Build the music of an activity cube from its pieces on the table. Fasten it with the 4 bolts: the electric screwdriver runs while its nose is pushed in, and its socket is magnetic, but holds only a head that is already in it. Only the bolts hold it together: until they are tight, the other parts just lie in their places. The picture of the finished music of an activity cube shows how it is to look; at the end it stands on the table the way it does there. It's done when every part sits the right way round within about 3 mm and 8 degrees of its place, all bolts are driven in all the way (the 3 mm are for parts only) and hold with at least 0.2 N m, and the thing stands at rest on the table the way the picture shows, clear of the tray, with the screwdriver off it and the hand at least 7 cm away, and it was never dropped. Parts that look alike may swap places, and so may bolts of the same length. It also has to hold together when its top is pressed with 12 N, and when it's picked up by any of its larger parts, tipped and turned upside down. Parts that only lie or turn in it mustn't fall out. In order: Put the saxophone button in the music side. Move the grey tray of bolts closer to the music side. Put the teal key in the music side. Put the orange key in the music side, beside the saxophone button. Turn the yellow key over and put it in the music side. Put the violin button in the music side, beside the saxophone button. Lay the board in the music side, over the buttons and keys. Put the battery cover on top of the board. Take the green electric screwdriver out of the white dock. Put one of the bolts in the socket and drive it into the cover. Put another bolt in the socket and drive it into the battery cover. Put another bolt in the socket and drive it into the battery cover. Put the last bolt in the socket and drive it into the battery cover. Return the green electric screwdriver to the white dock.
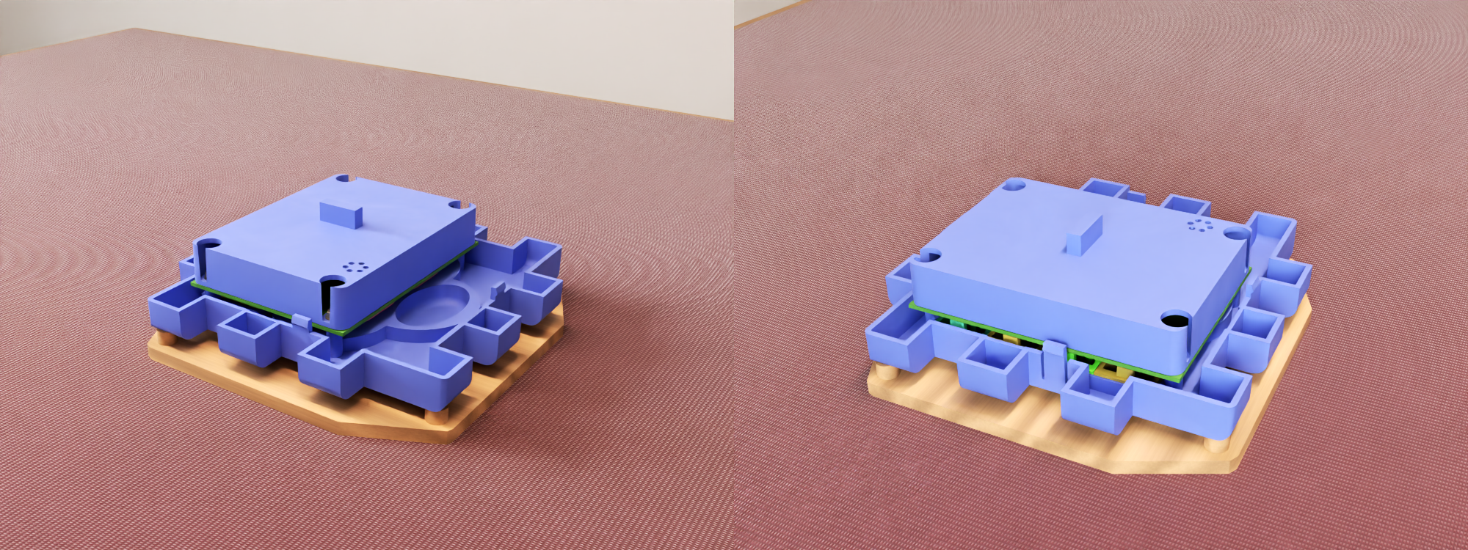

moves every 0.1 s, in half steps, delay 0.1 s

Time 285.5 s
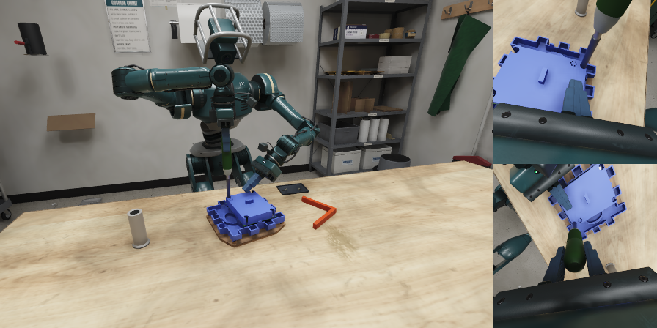C521 R485558436500600501513501401030e412508449 L499597440430562465455500590000e572568526

R500508500
R501508498
R501506498
R502504501
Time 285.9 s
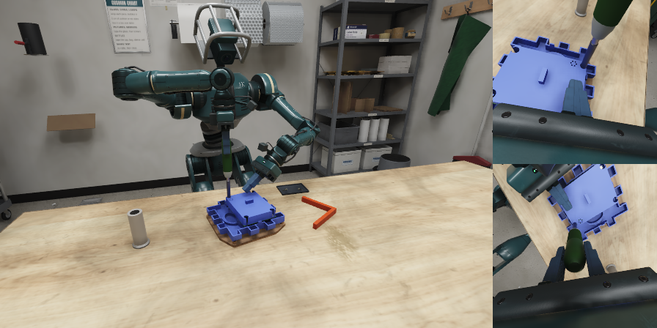C521 R486560436499600501512501401030e412509449 L499597440430562465455500590000e572568526

R500498500
R500498500
hold
hold
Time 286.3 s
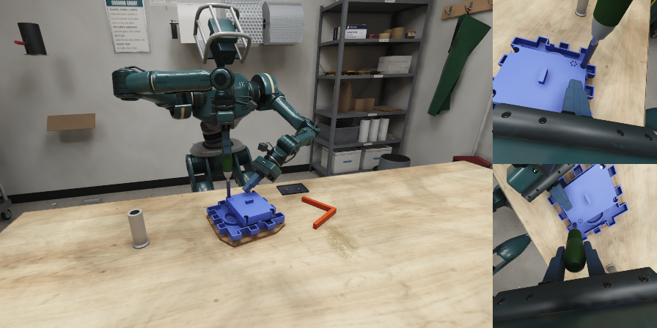C521 R486560436499600500512501401030e412509449 L499597440429562465455500590000e572568526

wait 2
R500500500 L500502500
R500508500 L500510500
R500514500 L500518500
R500518500 L500522500
L500520500
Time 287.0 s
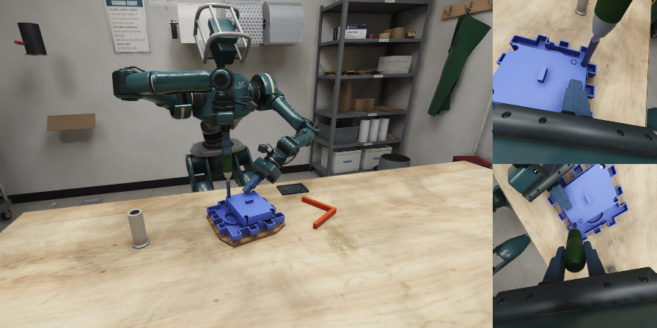C521 R486561436499600500512500401030e412509449 L499599440430562465455500590000e571568526

R501510498 L500524500
R501510498
R501512498 L502522501
L502520504
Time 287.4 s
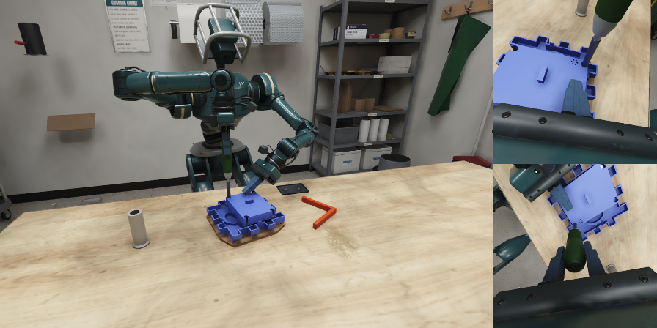C521 R486561437499600500512500401030e412509449 L499600439429560464455501590000e571569526

R501512498 L502518504
hold
L502518501
hold
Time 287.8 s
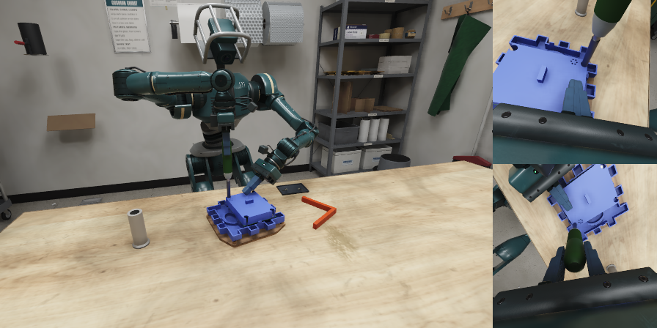C521 R486561437499600500512500401030e412509449 L499600439429560464455501589000e571569527

hold
L502516501
hold
hold
